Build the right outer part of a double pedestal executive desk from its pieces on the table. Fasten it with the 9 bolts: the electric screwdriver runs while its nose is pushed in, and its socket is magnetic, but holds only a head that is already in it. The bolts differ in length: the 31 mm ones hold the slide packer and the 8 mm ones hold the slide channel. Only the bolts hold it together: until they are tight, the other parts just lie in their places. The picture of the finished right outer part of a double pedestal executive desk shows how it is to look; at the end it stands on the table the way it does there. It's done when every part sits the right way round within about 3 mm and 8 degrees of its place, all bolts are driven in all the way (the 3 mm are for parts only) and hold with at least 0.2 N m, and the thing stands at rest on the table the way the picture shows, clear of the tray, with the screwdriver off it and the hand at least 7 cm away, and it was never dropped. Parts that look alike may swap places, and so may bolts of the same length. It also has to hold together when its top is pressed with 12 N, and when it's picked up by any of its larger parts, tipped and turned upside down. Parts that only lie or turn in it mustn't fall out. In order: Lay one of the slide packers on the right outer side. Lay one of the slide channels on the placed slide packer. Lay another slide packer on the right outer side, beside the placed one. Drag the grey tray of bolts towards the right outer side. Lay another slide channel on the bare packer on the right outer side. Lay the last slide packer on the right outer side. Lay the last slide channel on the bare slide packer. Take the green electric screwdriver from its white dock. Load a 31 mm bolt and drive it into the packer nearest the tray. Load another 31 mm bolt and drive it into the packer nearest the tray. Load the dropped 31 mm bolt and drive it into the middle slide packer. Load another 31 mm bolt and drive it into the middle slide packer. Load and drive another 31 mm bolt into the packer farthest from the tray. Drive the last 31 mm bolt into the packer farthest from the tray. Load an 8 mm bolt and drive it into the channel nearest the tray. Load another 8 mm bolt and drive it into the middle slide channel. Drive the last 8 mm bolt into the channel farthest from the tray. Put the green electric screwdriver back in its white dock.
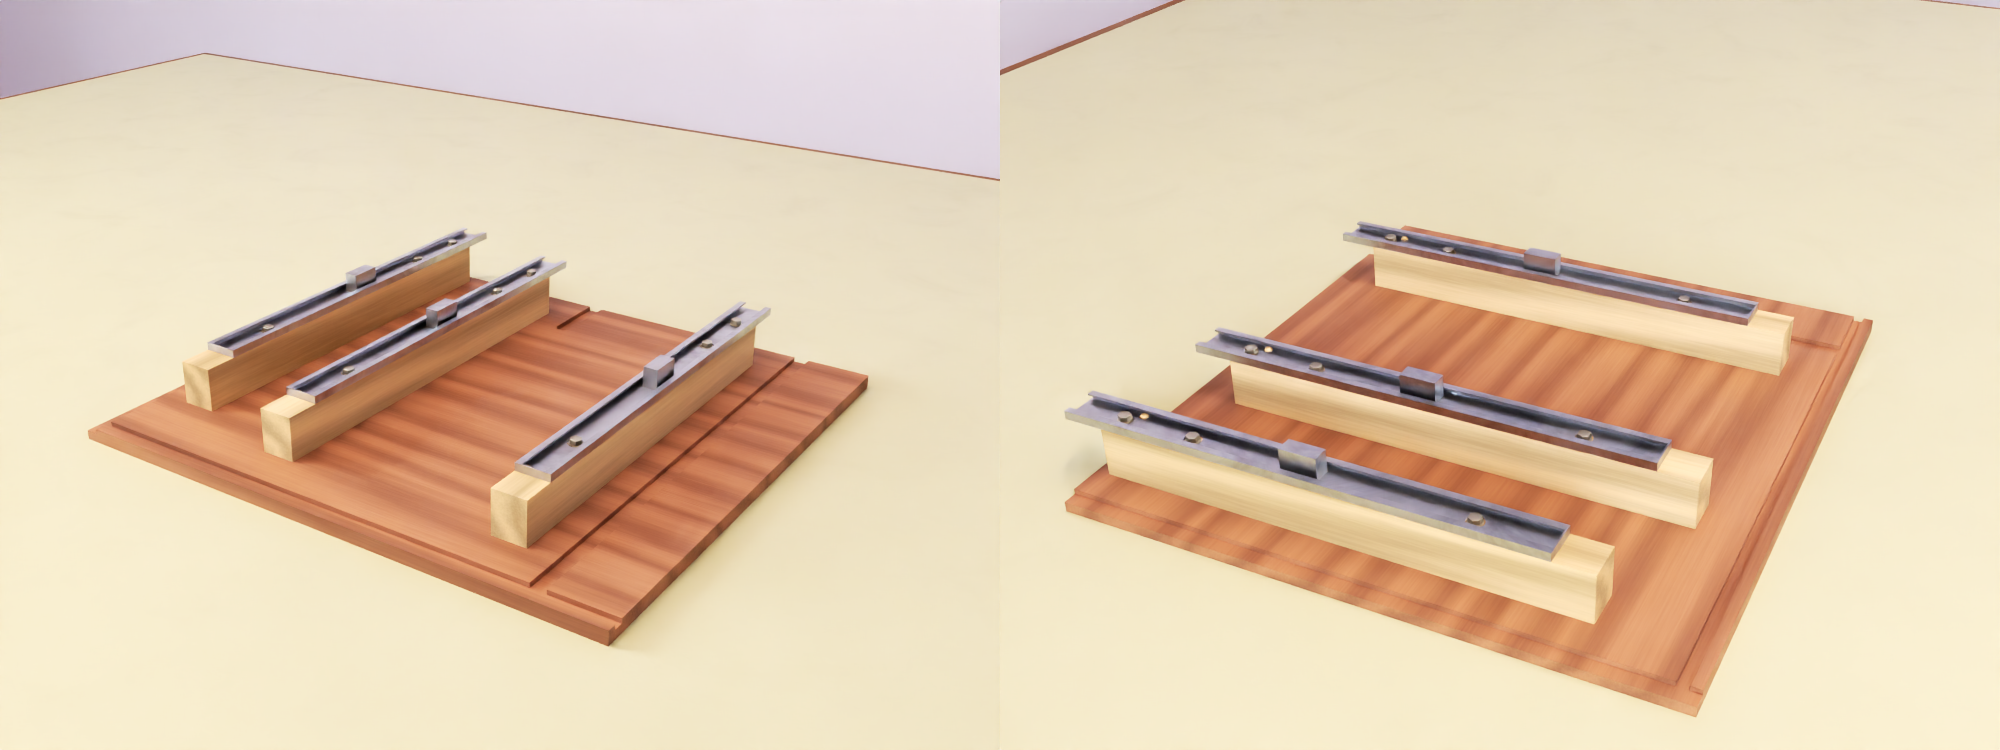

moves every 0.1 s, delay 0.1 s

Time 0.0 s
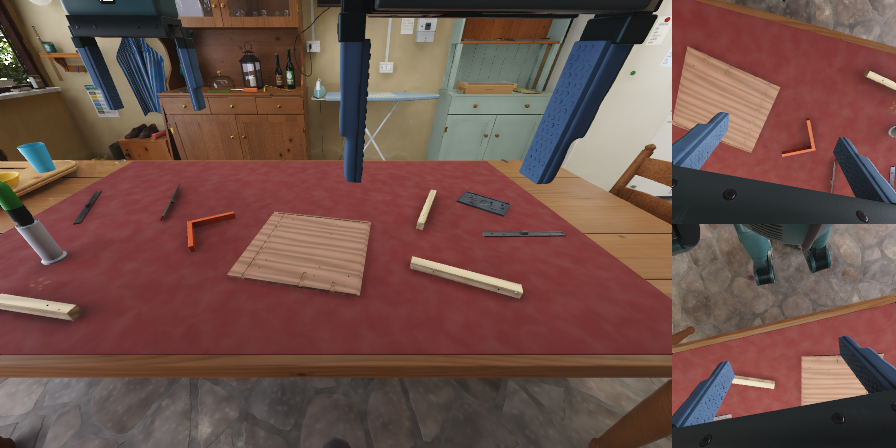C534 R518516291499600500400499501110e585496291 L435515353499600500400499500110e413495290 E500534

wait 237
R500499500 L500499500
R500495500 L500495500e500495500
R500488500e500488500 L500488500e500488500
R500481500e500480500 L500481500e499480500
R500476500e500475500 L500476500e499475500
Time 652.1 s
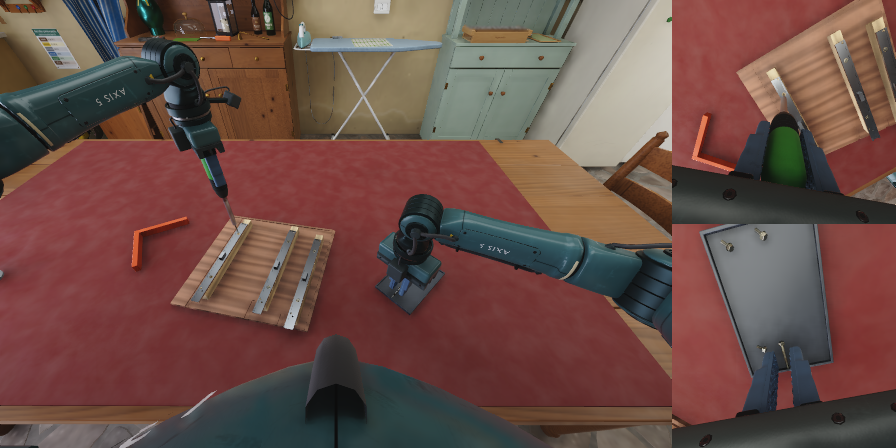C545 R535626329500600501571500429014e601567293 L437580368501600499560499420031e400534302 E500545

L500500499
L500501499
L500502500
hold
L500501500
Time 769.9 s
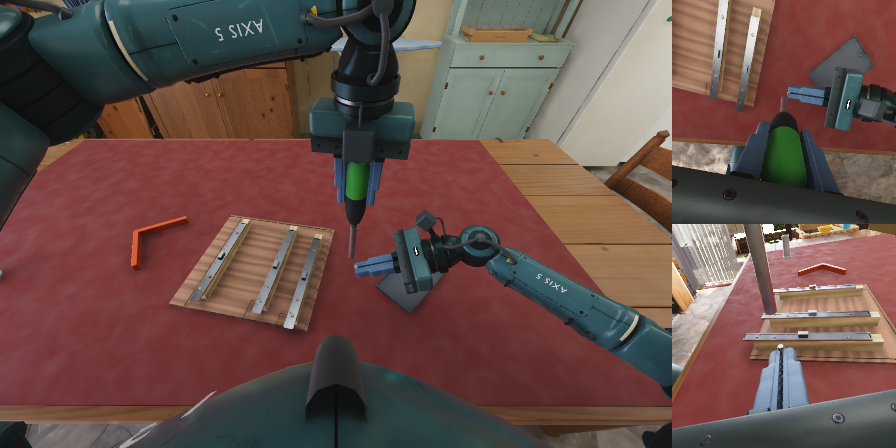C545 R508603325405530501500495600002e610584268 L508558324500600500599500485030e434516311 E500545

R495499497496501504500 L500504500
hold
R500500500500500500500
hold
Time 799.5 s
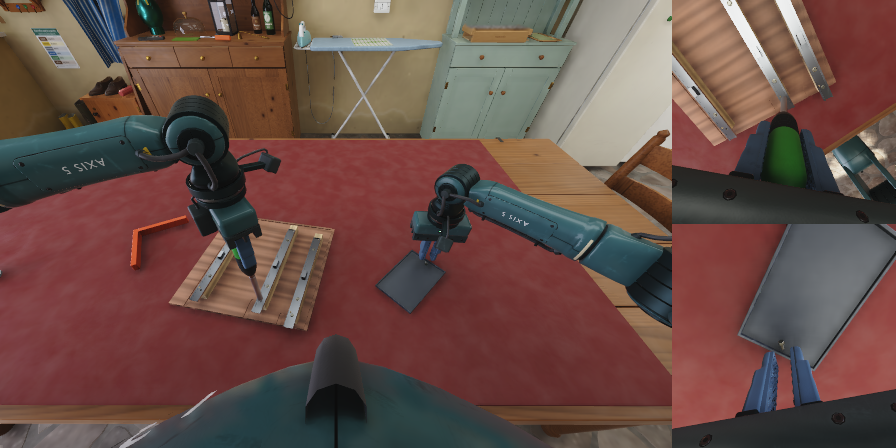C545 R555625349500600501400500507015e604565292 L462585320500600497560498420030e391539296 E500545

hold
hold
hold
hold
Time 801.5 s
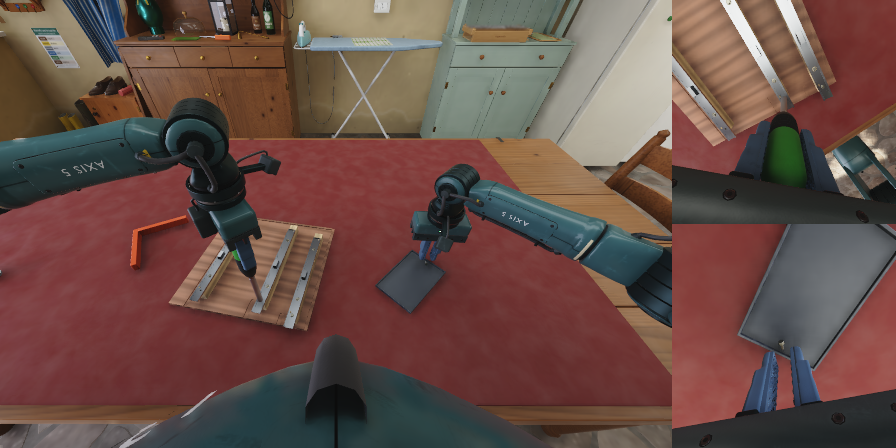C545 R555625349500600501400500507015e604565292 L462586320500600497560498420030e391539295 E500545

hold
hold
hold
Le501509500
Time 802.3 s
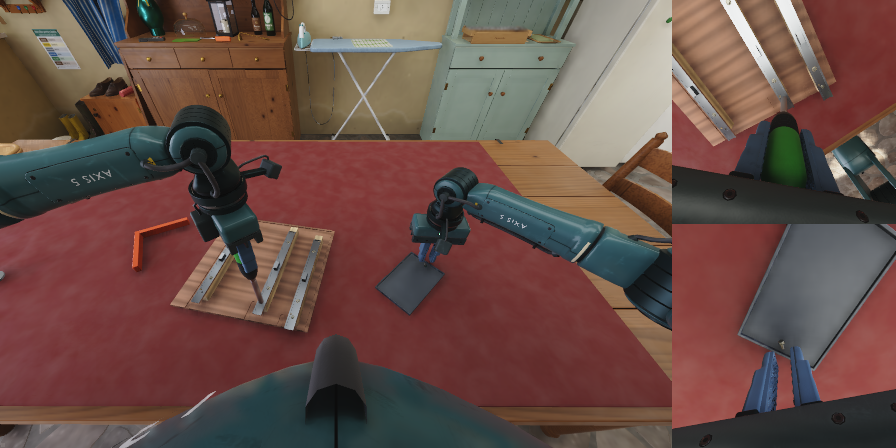C545 R555627349500600501400500507015e604566292 L462588320500600497560498420030e392543295 E500545

L500504501
L500506500
L500507500
hold
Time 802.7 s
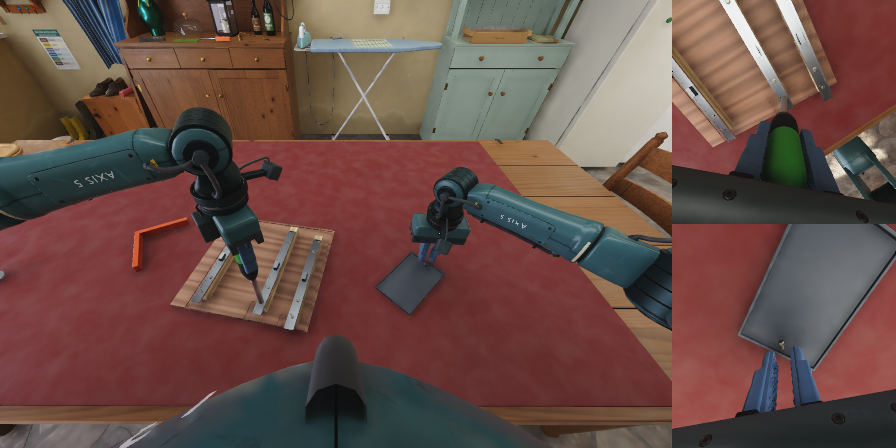C545 R555626350500600501400500507015e604565292 L462589320499600497560498420030e392544296 E500545

hold
L500504500
L500505500
hold
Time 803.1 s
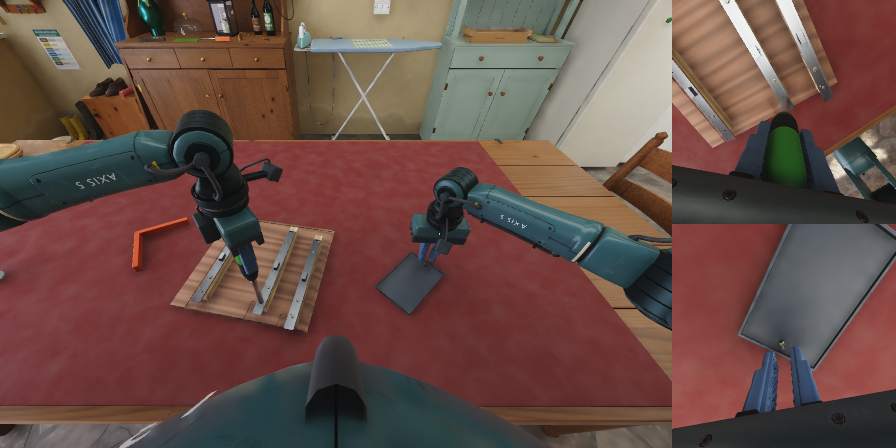C545 R555626350500600501400500507015e604565292 L462589320499600497560498420030e392544296 E500545

hold
hold
hold
hold
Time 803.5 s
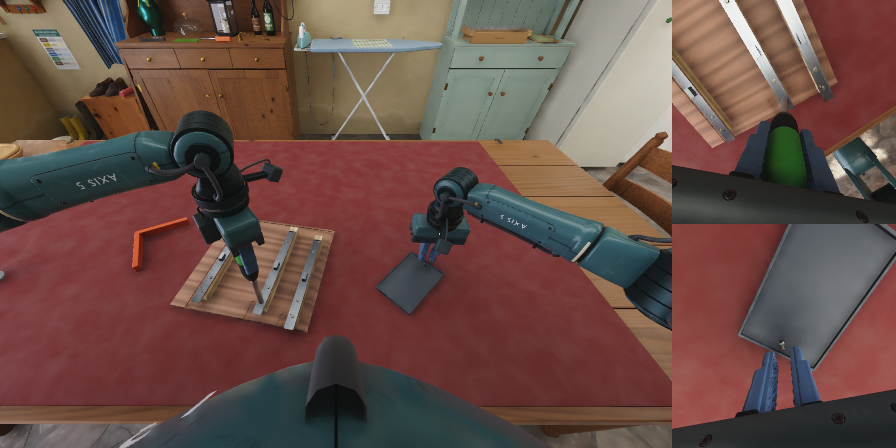C545 R555626350500600501400500507015e604565292 L462589320499600497560498420030e392544296 E500545

hold
Le501513499
L500505500
hold
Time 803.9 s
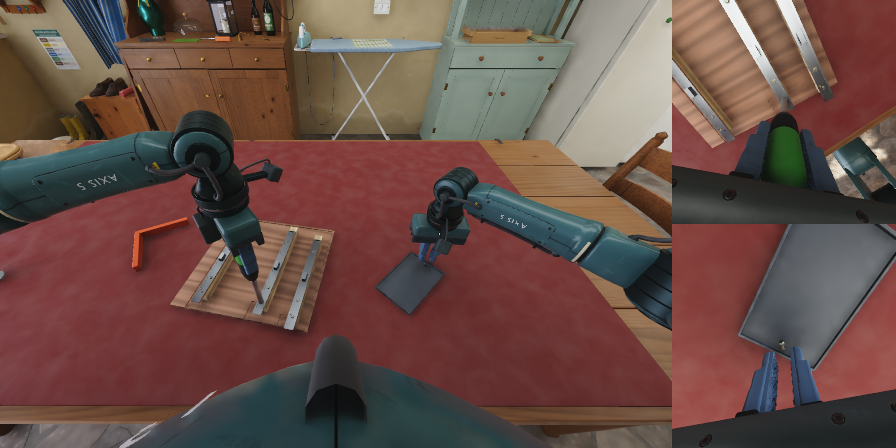C545 R555626350500600501400500507015e604565292 L462589320499600497560498420030e392547296 E500545

hold
hold
L500505500
hold
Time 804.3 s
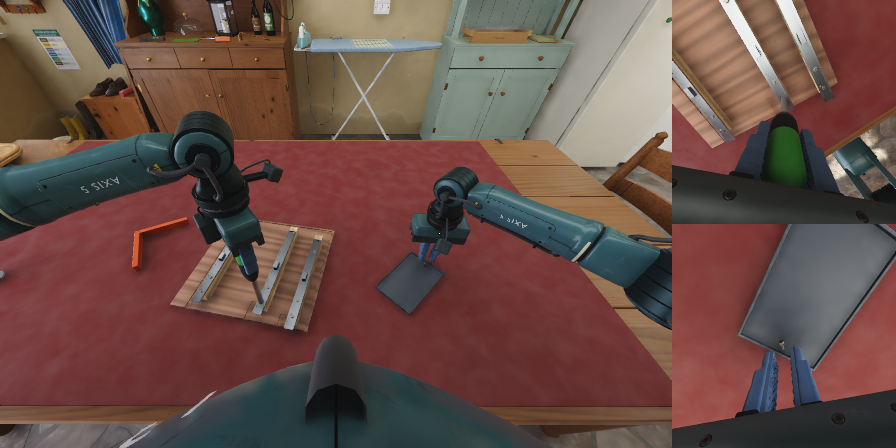C545 R555626350500600501400500507015e604565292 L462589320499600497560498420030e392547296 E500545

L500505500
hold
L500505500
hold
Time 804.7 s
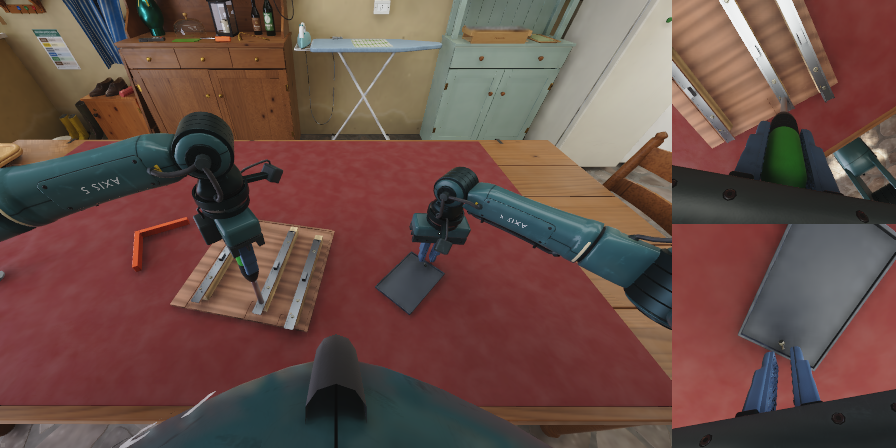C545 R555626350500600501400500507015e604565292 L462590320499600497560498420030e392547296 E500545

L500505500
hold
L500505500
hold
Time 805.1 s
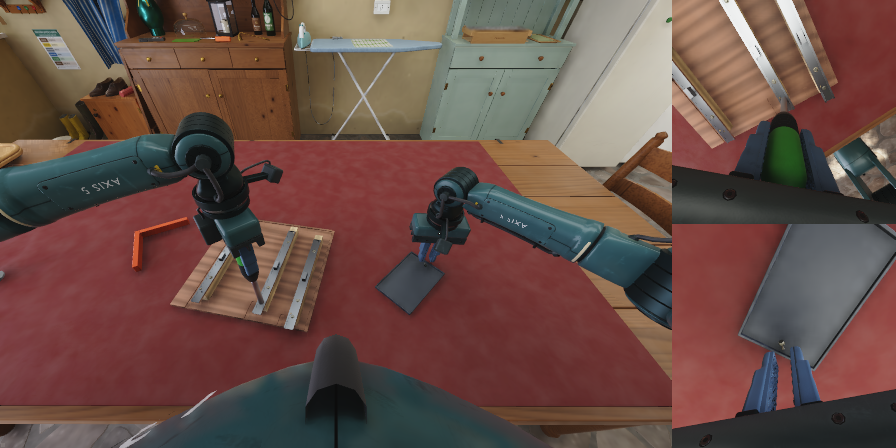C545 R555626350500600501400500507015e604565292 L462590320499600497560498420030e392547296 E500545

hold
hold
hold
hold
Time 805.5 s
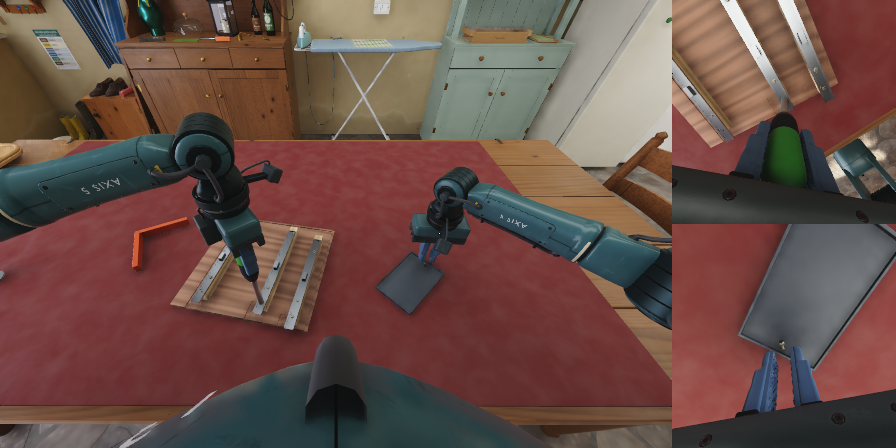C545 R555626350500600501400500507015e604565292 L462590320499600497560498420030e392547296 E500545

hold
hold
hold
hold
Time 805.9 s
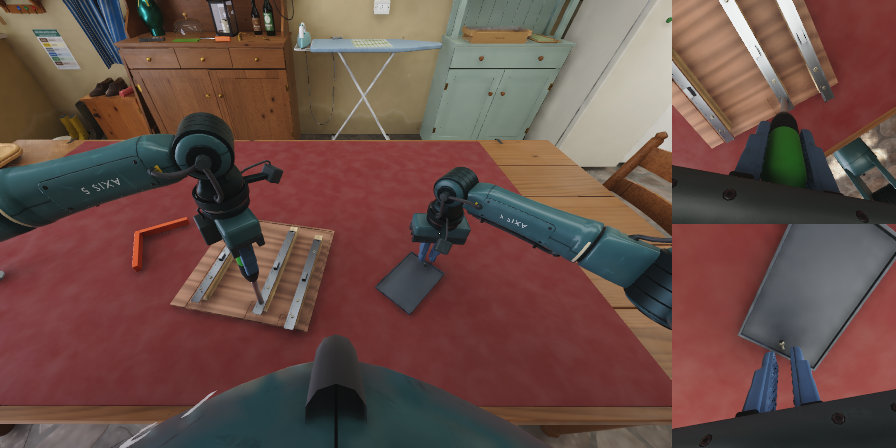C545 R555626350500600501400500507015e604565292 L462590320499600497560498420030e392547296 E500545

hold
hold
hold
hold
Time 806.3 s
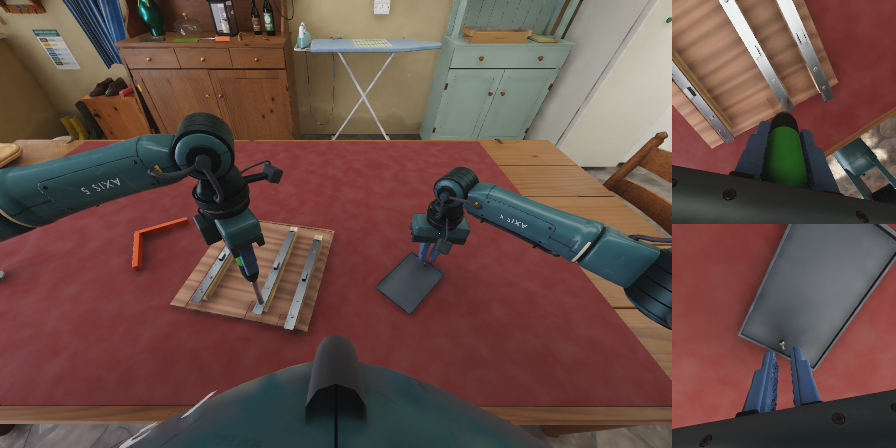C545 R555626350500600501400500507015e604565292 L462590320499600497560498420030e392547296 E500545

hold
hold
hold
hold
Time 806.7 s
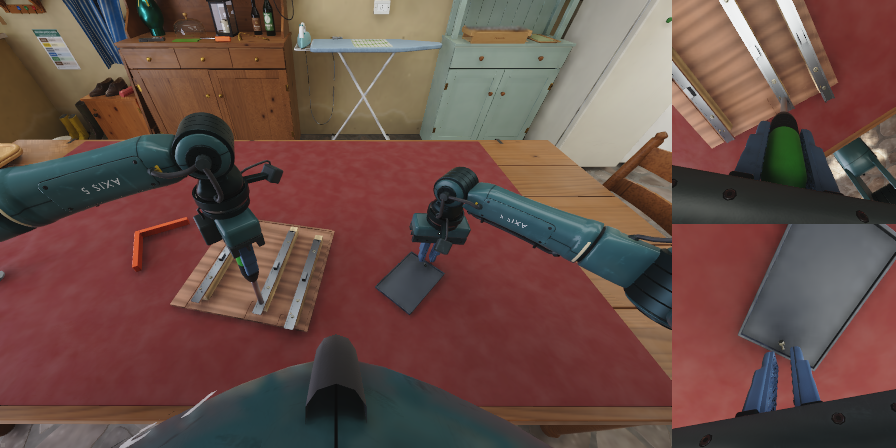C545 R555626350500600501400500507015e604565292 L462590320499600497560498420030e392547296 E500545

R500502500500500499496
R500505498500501499500
R500506497500502500500
R500506497500502500500
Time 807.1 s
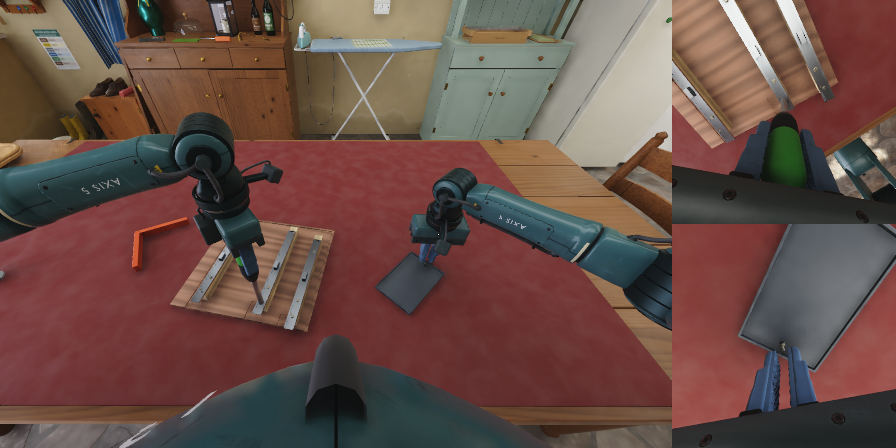C545 R555627349500600501400500508011e604566291 L462590320499600497560498420030e392547296 E500545

R500505498
hold
hold
hold
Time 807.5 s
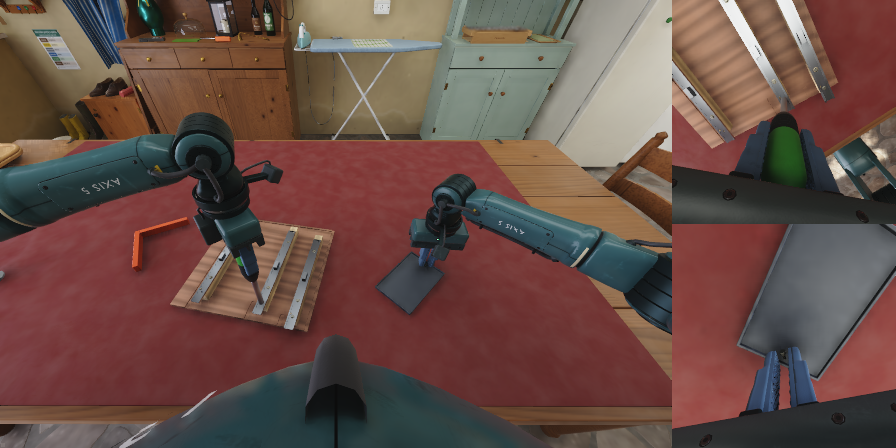C545 R555629348500600501400500509011e604567291 L462590320499600497560498420030e392547296 E500545

hold
hold
R500502501
R500503501499501500497
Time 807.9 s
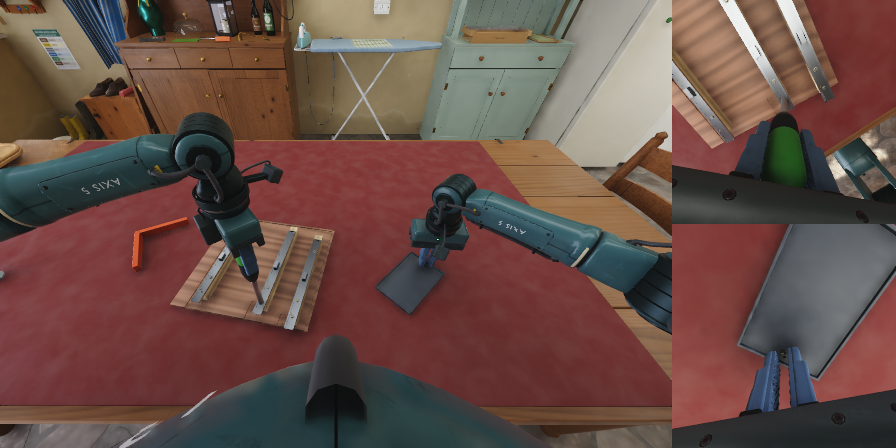C545 R555629348500600501400500509011e604567291 L462590320499600497560498420030e392547296 E500545

R499502500499501500504
R498501500500500500500
L500506500
hold
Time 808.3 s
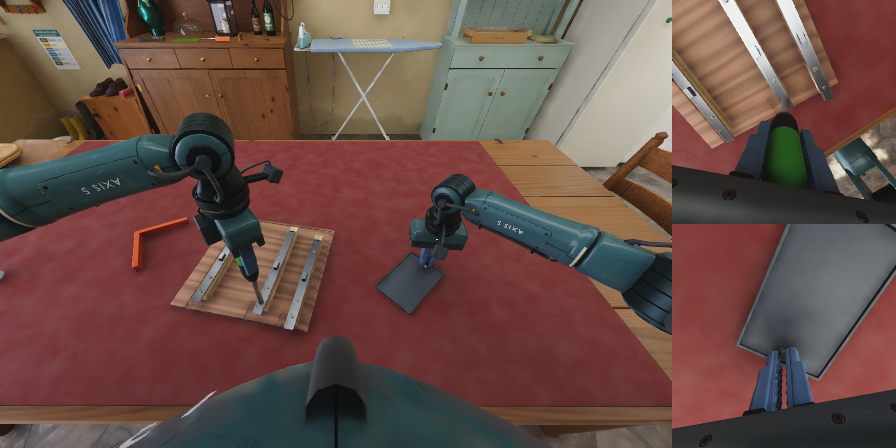C545 R555629348501600501401501510006e603567291 L462590320499600497560498420030e392547296 E500545

R498502498
R496502497
R495502496
R495502495
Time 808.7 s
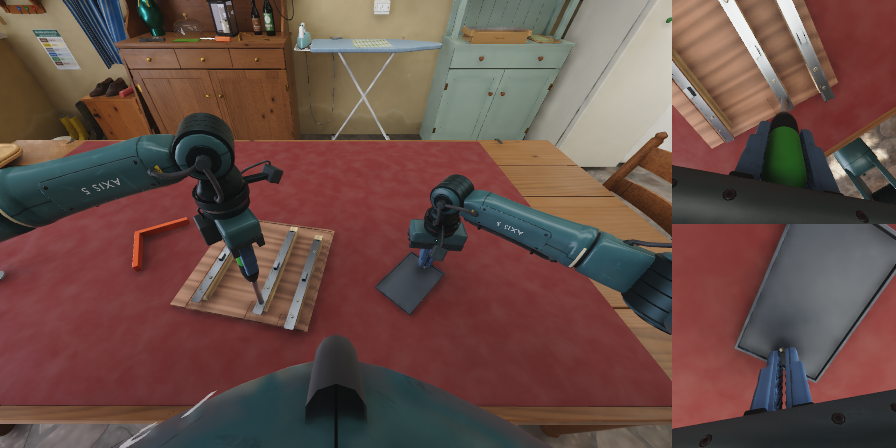C545 R554629348501600501401501510005e603567291 L462590320499600497560498420030e392547296 E500545

R496502495
R496502496
R500501501
hold
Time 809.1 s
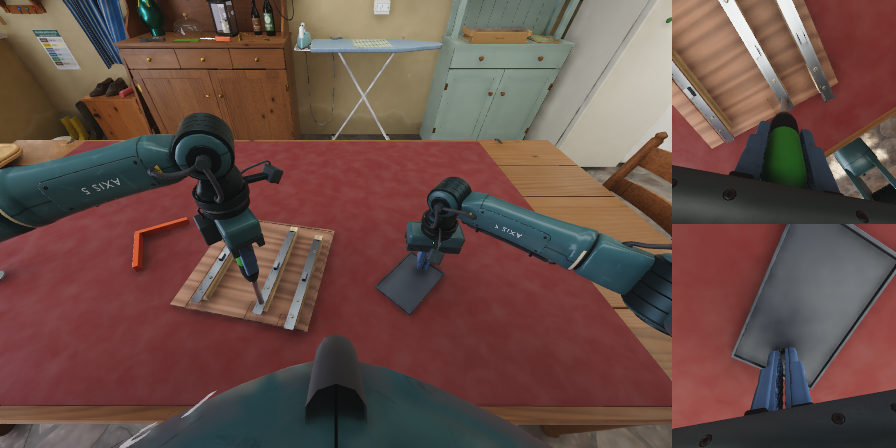C545 R552629346501600501401501510005e603567291 L462590320499600497560498420030e392547296 E500545

L500505501
hold
hold
hold
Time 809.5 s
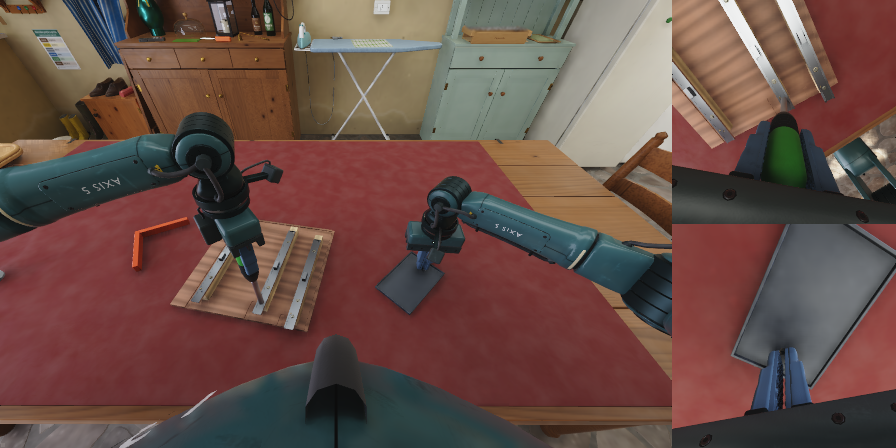C545 R553629346501600500401501510005e603567291 L462590320499600497560498420030e392547296 E500545

hold
hold
hold
hold
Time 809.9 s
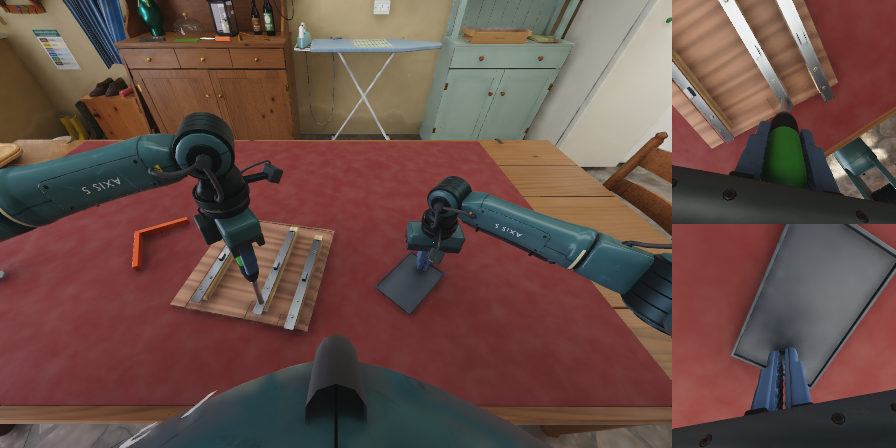C545 R553629346501600500401501510005e603567291 L462590320499600497560498420030e392547296 E500545

hold
hold
hold
hold
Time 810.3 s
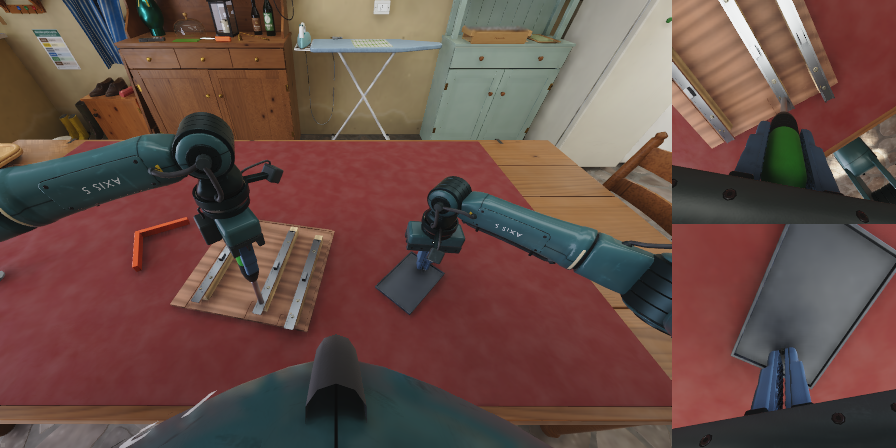C545 R553629346501600500401501510005e603567291 L462590320499600497560498420030e392547296 E500545

hold
hold
hold
hold
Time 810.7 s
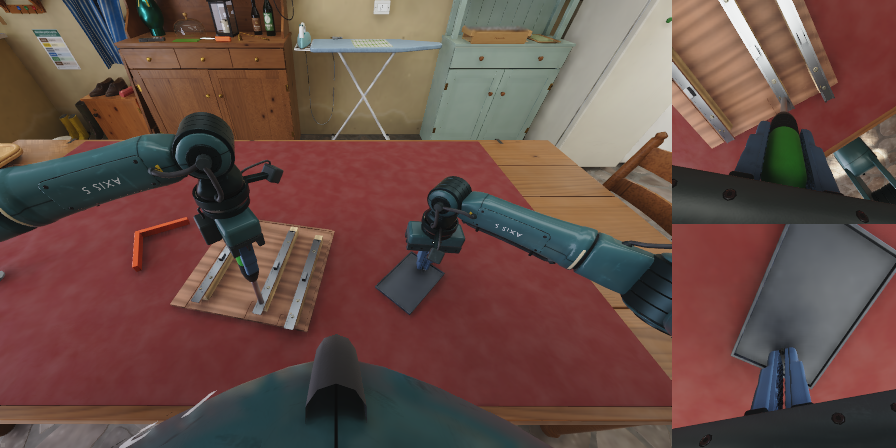C545 R553629346501600500401501510005e603567291 L462590320499600497560498420030e392547296 E500545

hold
hold
hold
hold
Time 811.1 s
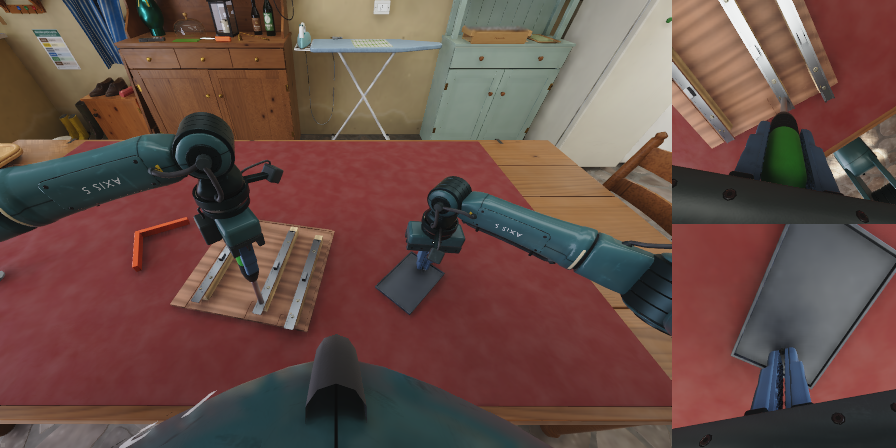C545 R553629346501600501401501510005e603567291 L462590320499600497560498420030e392547296 E500545

hold
hold
hold
hold
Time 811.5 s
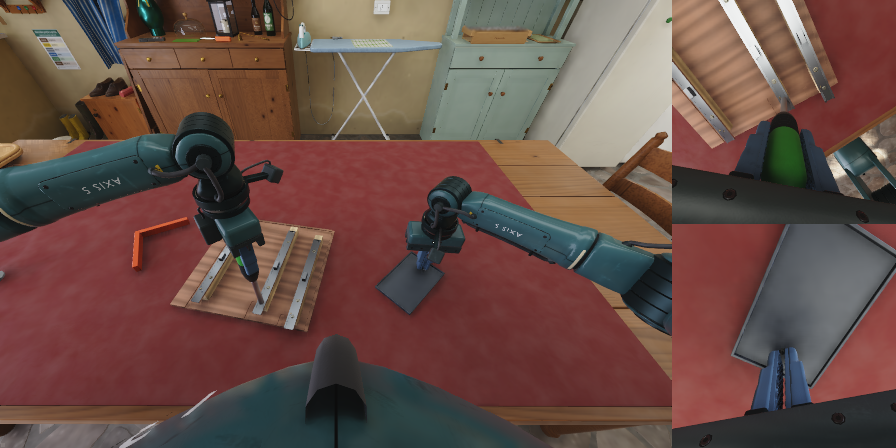C545 R553629346501600501401501510005e603567291 L462590320499600497560498420030e392547296 E500545

hold
hold
hold
R500500500500500500505
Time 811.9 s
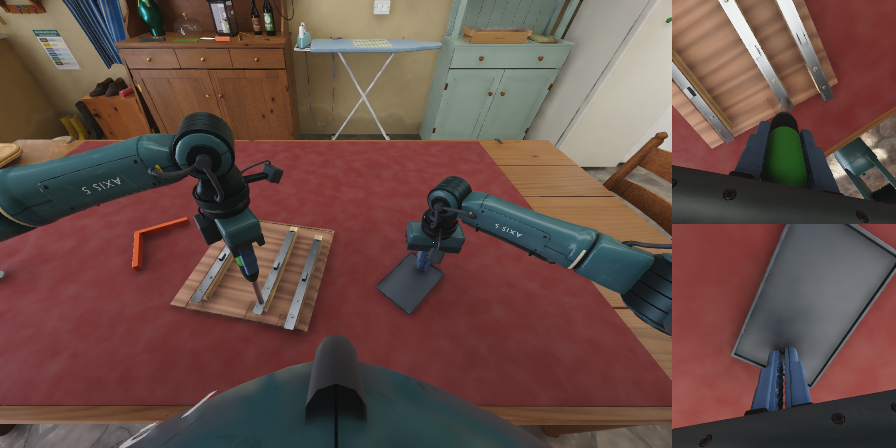C545 R553629346501600501401501510005e603567291 L462590320499600497560498420030e392547296 E500545

R500499501
R500497501
R500496502
R500496503500500500504
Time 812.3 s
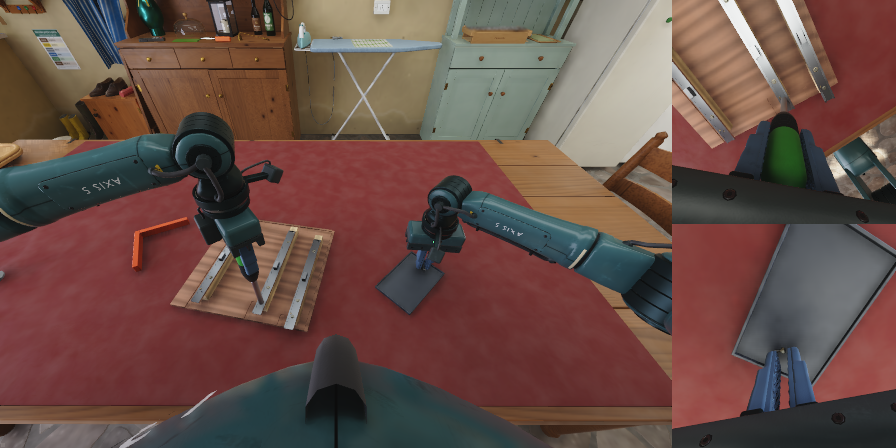C545 R553628346501600501401501510010e603567291 L462590320499600496560498420030e392547296 E500545

R500496503
R500497503
R500498503
hold
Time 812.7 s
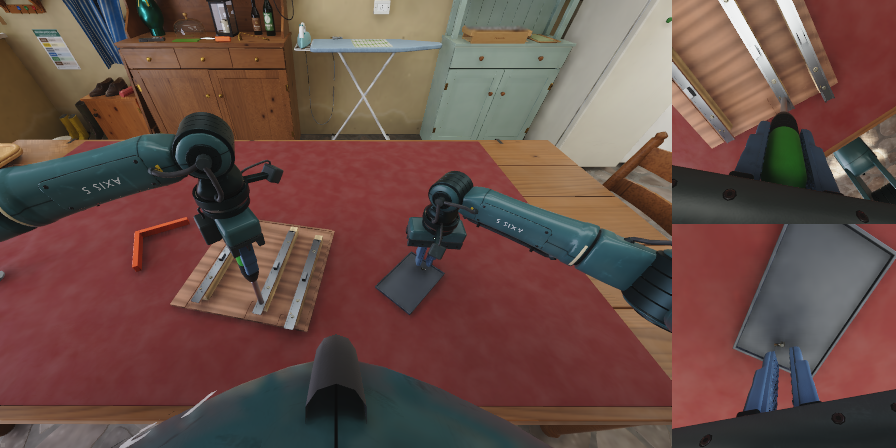C545 R553627347501600501401501510014e603566292 L462590320499600496560498420030e392547296 E500545

hold
hold
hold
hold
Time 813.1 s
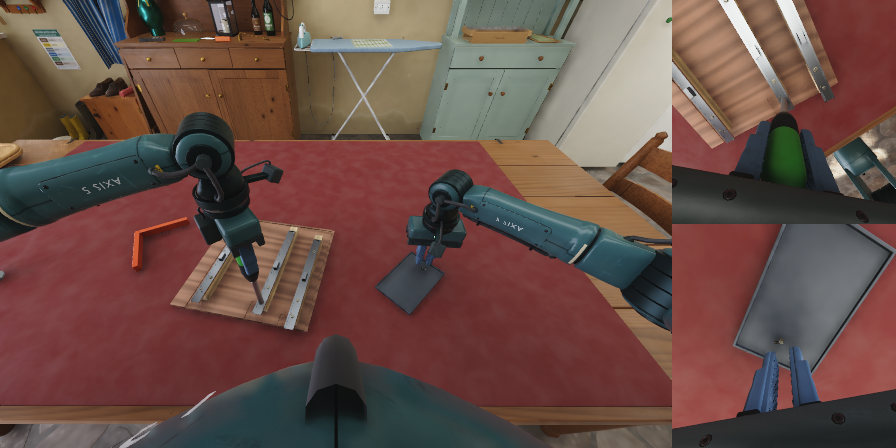C545 R553627348501600501401501510014e603566292 L462590320499600496560498420030e392547296 E500545

hold
hold
hold
hold
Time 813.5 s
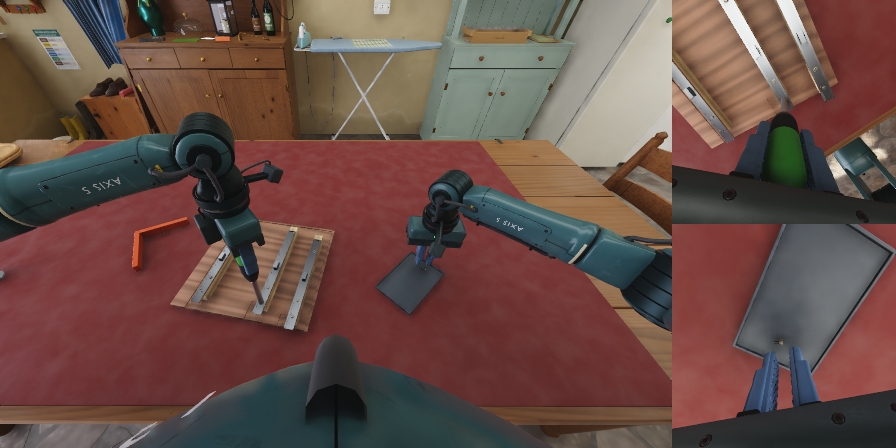C545 R553627348501600501401501510014e603566292 L462590320499600496560498420030e392547296 E500545

hold
hold
hold
hold
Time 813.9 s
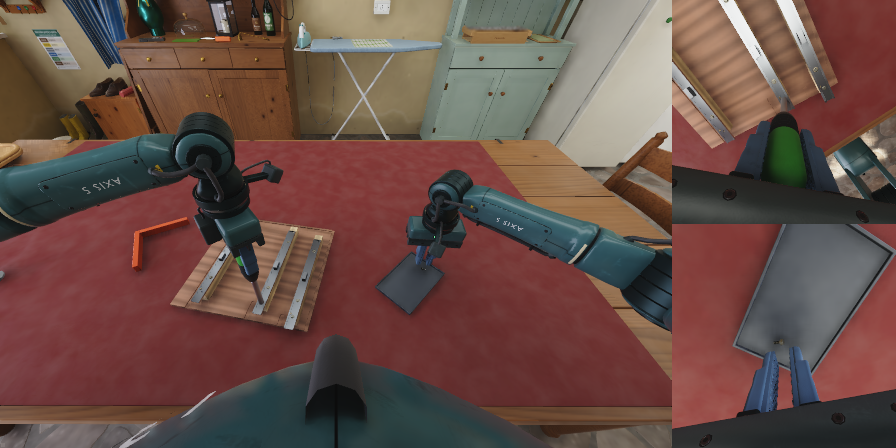C545 R553627348501600501401501510014e603566292 L462590320499600496560498420030e392547296 E500545

hold
hold
hold
hold
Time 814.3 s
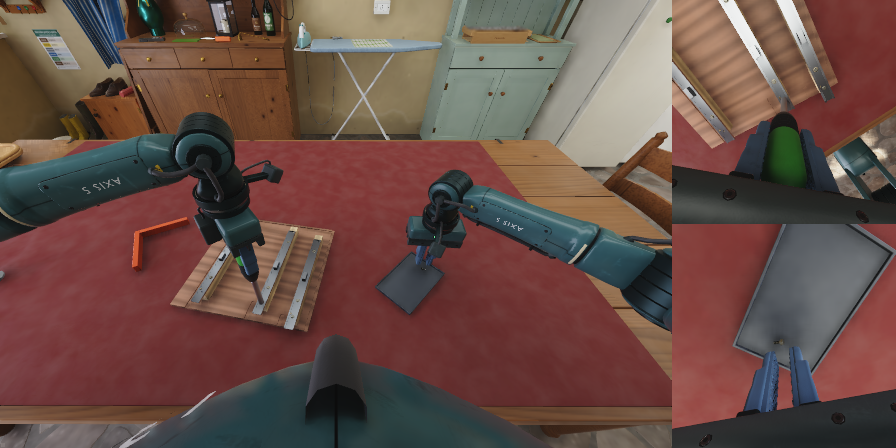C545 R553627348501600501401501510014e603566292 L462590320499600496560498420030e392547296 E500545

hold
hold
hold
hold
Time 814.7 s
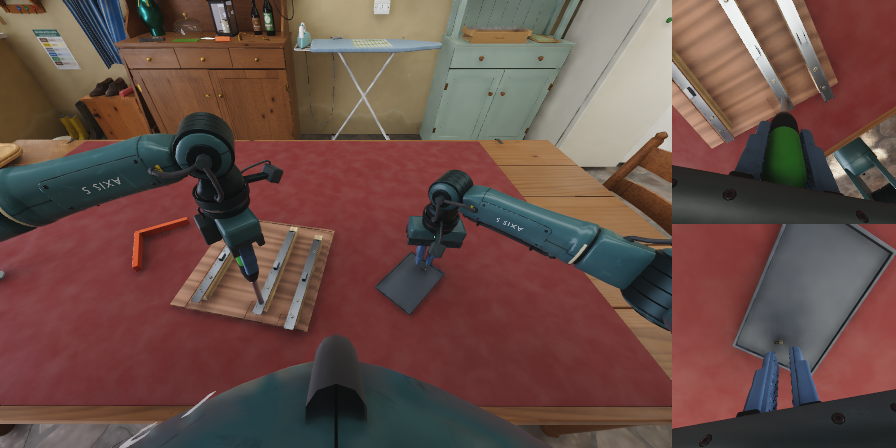C545 R553627348501600501401501510014e603566292 L462590320499600496560498420030e392547296 E500545

hold
hold
hold
hold
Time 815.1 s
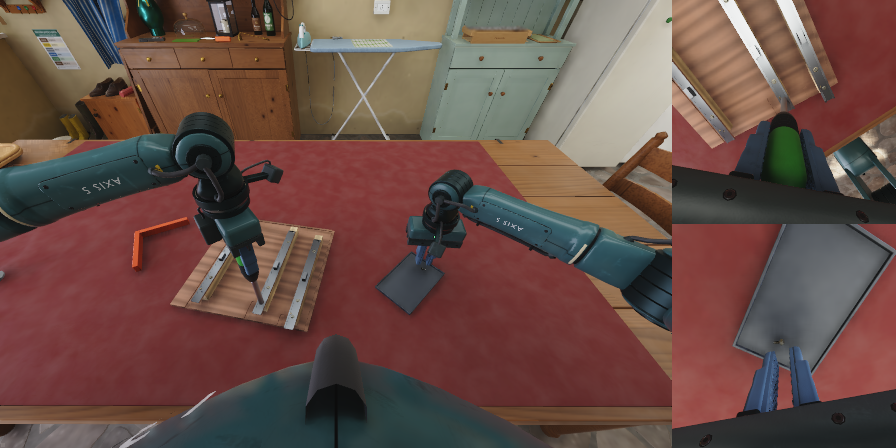C545 R553627348501600501401501510014e603566292 L462590320499600496560498420030e392547296 E500545

hold
hold
hold
hold
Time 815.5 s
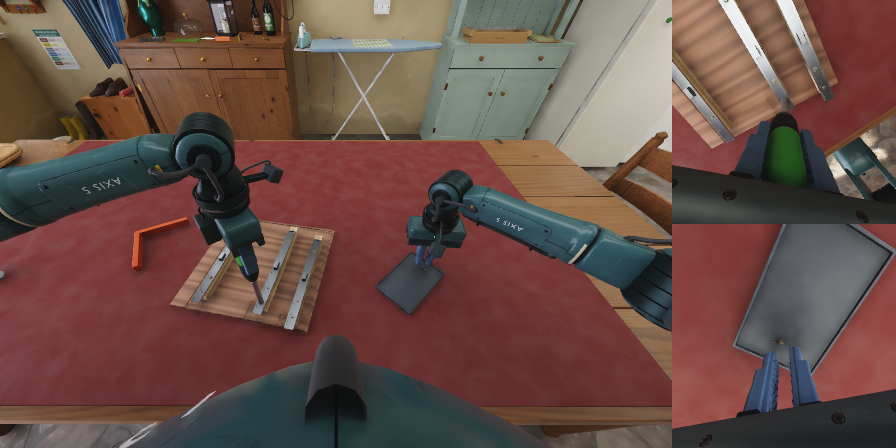C545 R553627348501600501401501510014e603566292 L462590320499600496560498420030e392547296 E500545

hold
hold
hold
hold
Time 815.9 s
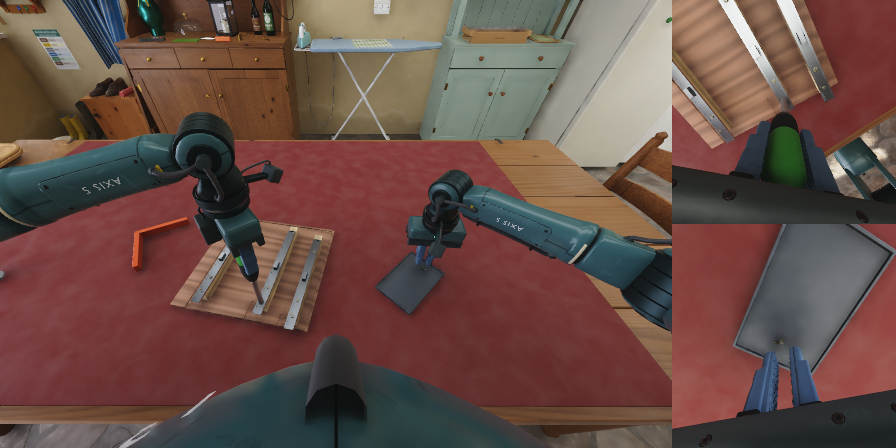C545 R553627348501600501401501510014e603566292 L462590320499600496560498420030e392547296 E500545

R500501501500501500500
R500501501500504500500
R500500500500509500500
R501500499500516500500
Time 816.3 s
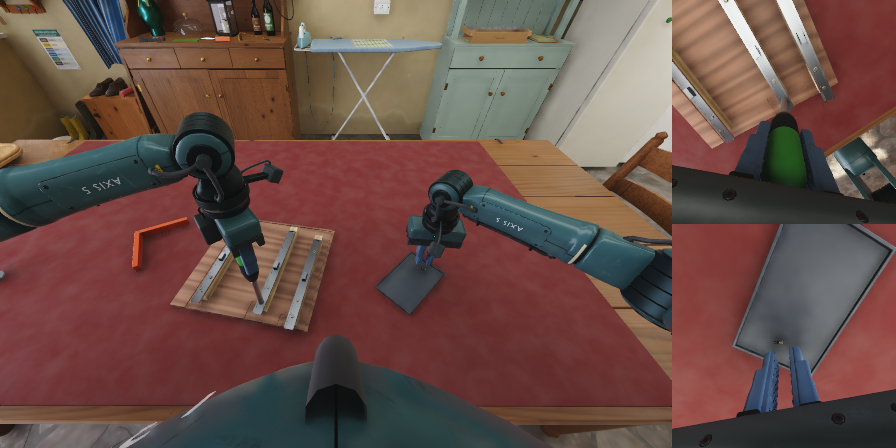C545 R553627348501600501401500515014e603566292 L462590320499600496560498420030e392547296 E500545

R502501498500522500500
R502501498500526500500
R502500498500529500500
R502500498500529500500
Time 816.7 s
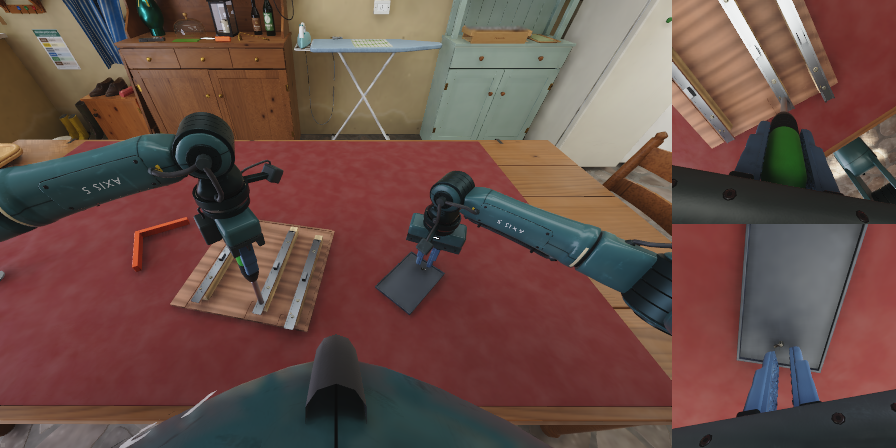C545 R554627347500600501412500548014e604567291 L462590320499600496560498420030e392547296 E500545

R502501498500529500500
R501501498500529500500
R501500498500529500500
R502500499500529500500
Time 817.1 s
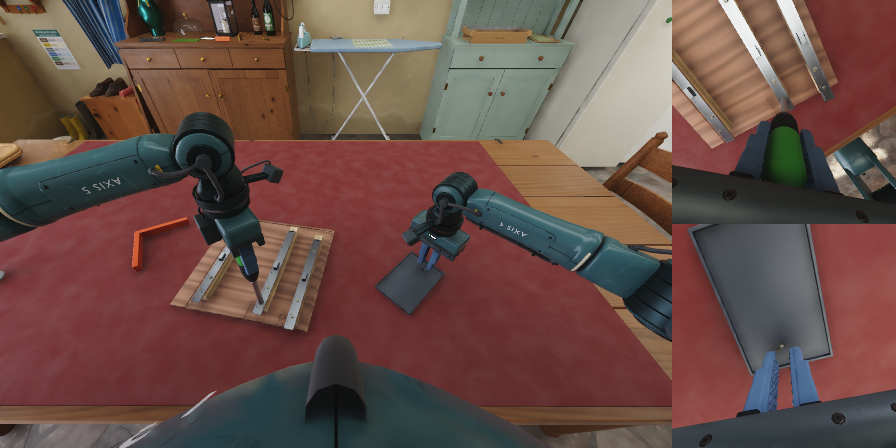C545 R554627346500600501442500581014e604569289 L462590320499600496560498420030e392547296 E500545

R502500499500529500500
R502501498500530500500
R502501498500528500500
R502500498500524500500
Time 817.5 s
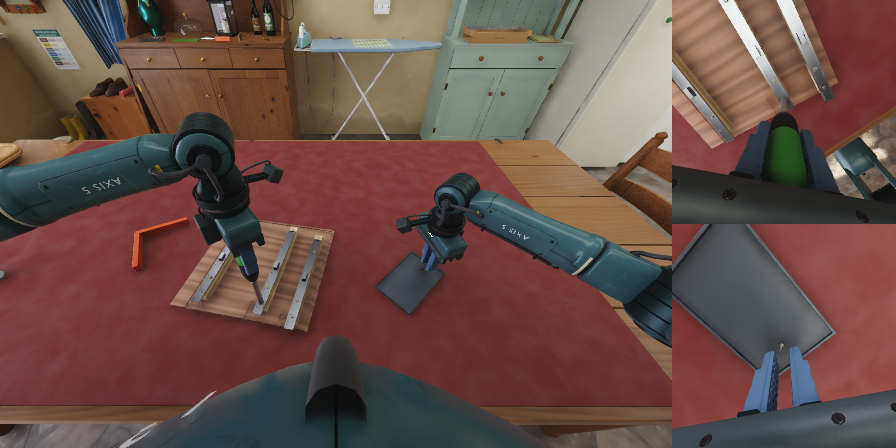C545 R555627345500600501484499599014e604571288 L462590320499600496560498420030e392547296 E500545

R501500499500518500500
R500501500500511500500
R500501500500506500500
hold
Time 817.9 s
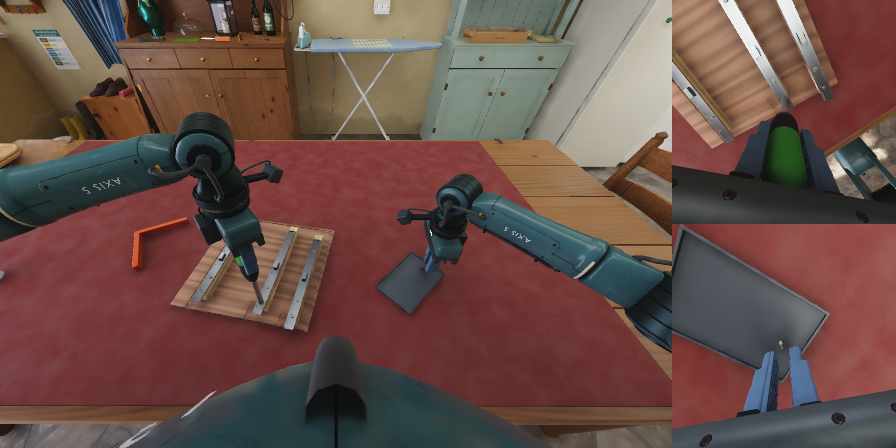C545 R556627345500600501507499600014e605571287 L462590320499600496560498420030e392547296 E500545

hold
hold
hold
hold
